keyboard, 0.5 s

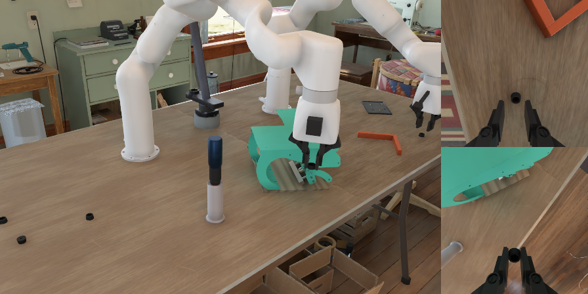R 222 449 874, 0 100 0, 95 0 -32, 18. L 742 562 1374, 0 100 0, -64 0 77, 31. Camera 616, 0 43 90, 100 0 0

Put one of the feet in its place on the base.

R> d73 r21 w78 q16 x6
